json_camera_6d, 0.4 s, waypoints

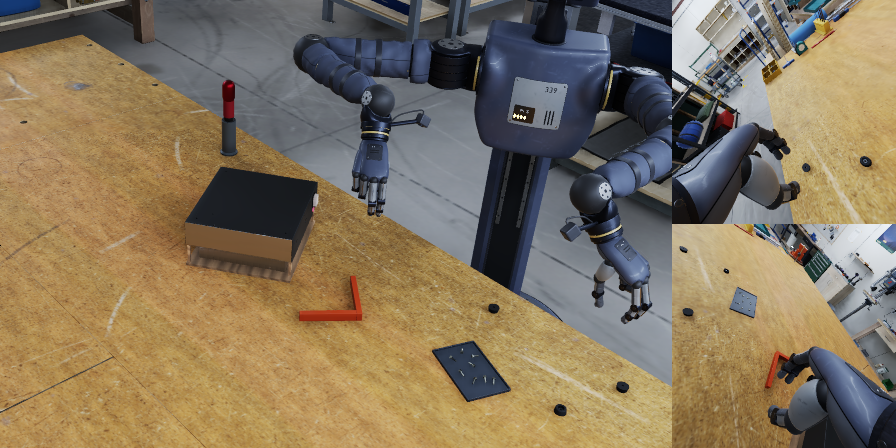R 86 -45 1862, -7 83 55, -6 55 -83, 40, tips 15 19 124, 24 74 126, 6 74 125, -10 40 66, -21 39 60. L 514 155 1575, -7 83 55, -75 -41 52, 40, tips 15 -19 125, 23 -75 125, 6 -74 125, -10 -40 66, -21 -39 60. Base. Camera 1152, 6 -83 -55
{"right": {"position": [0.086, -0.045, 1.862], "rotation": [0.995, 0.094, -0.014, -0.063, 0.549, -0.833], "gripper": 0.040, "thumb": [0.015, 0.019, 0.124], "index": [0.024, 0.074, 0.126], "middle": [0.006, 0.074, 0.125], "ring": [-0.010, 0.040, 0.066], "little": [-0.021, 0.039, 0.060]}, "left": {"position": [0.514, 0.155, 1.575], "rotation": [-0.654, 0.382, -0.653, -0.754, -0.405, 0.518], "gripper": 0.040, "thumb": [0.015, -0.019, 0.125], "index": [0.023, -0.075, 0.125], "middle": [0.006, -0.074, 0.125], "ring": [-0.010, -0.040, 0.066], "little": [-0.021, -0.039, 0.060]}, "base": [0.000, 0.000, 0.000]}

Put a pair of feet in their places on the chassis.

{"right": {"position": [0.094, -0.039, 1.854], "rotation": [0.997, 0.074, 0.010, -0.032, 0.547, -0.837], "gripper": 0.040, "thumb": [0.015, 0.020, 0.124], "index": [0.024, 0.074, 0.126], "middle": [0.006, 0.074, 0.125], "ring": [-0.010, 0.040, 0.066], "little": [-0.021, 0.039, 0.060]}, "left": {"position": [0.530, 0.155, 1.577], "rotation": [-0.636, 0.392, -0.665, -0.769, -0.395, 0.502], "gripper": 0.040, "thumb": [0.015, -0.020, 0.125], "index": [0.023, -0.075, 0.125], "middle": [0.006, -0.074, 0.125], "ring": [-0.010, -0.040, 0.066], "little": [-0.021, -0.039, 0.060]}, "base": [0.041, -0.004, -0.212]}
